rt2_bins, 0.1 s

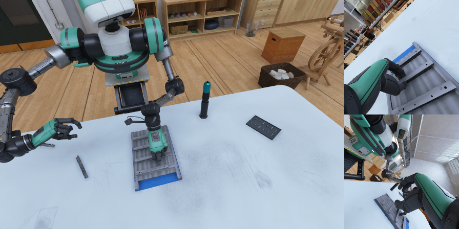R 492 -208 193, -21 69 -69, -40 58 71, 31, tips 15 24 125, 24 70 125, 7 70 126, -10 40 66, -21 39 60. L 586 96 27, 0 1 -100, -100 0 0, 8, tips 16 -36 123, 23 -59 125, 6 -59 125, -10 -44 55, -22 -42 51. Base. Camera 998 112 694, -69 12 -71, 22 97 -5

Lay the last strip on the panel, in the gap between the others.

0 128 128 128 128 128 128 173 128 128 128 128 128 128 128 128 128 128 128 128 128 128 128 128 128 128 128 128 128 255 128 128 128 128 128 128 128 128 128 128 128 128 128 128 128 128 128 128
